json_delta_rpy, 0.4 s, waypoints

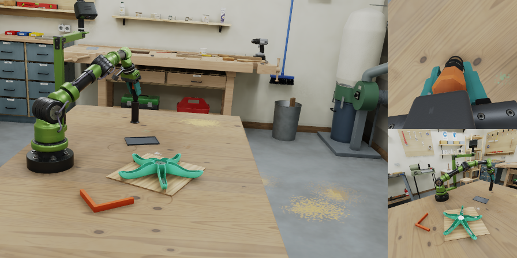R 221 626 167, 22 33 -92, 83 -55 0, 36. Camera 527 -1404 626, 1 95 -30, 100 2 7

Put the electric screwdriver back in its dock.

{"arm": {"position": {"x": 2.1, "y": 1.5, "z": -10.7}, "rotation": {"roll": 0.5, "pitch": -0.4, "yaw": 0.0}, "grip": 0.33}}
